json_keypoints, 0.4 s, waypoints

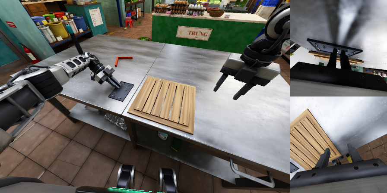R 391 -269 930, 0 0 -100, -57 -82 0, 54. L 551 204 781, -21 -70 -68, 96 -29 0, 12. Base. Head 4 48. Camera 118 6 1187, 66 5 -75, 8 -100 0
{"right": {"points": [390.9, -268.8, 1050.2, 412.2, -238.6, 930.1, 369.7, -299.6, 930.2]}, "left": {"points": [576.1, 288.7, 862.4, 566.1, 199.7, 780.9, 535.3, 209.1, 780.8]}, "base": [0.0, 0.0, 0.000], "head": [0.077, 0.844]}

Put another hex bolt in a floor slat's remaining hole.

{"left": {"points": [576.1, 287.7, 859.4, 566.2, 198.7, 777.9, 535.3, 208.1, 777.8]}, "head": [0.074, 0.844]}
